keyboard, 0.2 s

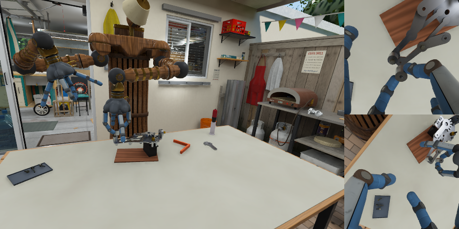R -502 192 888, 36 92 14, 36 0 -93, 39, tips 0 -30 179, 146 0 157, 0 29 178, -146 0 157. L -266 350 845, -1 100 1, 87 1 50, 19, tips 0 18 178, 116 0 177, 0 -21 178, -115 0 177. Base. Camera 540, 2 27 96, 100 -7 0

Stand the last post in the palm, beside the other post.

R> a39 f3 s21 k2 j6 L> a4 f11 s4 x15
